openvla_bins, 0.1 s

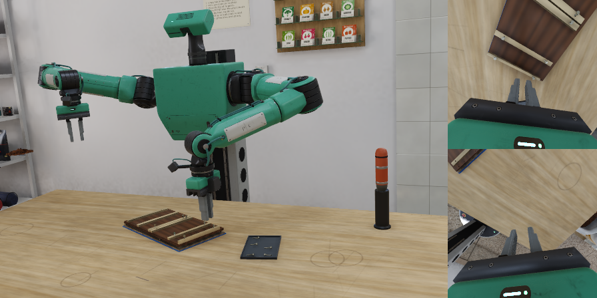R -533 -41 1739, 8 98 20, -94 14 -31, 24. L -48 189 1378, 10 97 20, 51 -22 83, 13. Base. Camera 528, -8 -98 -19

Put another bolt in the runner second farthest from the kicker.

128 128 128 128 128 128 57 140 129 122 133 119 137 30 128 128 128
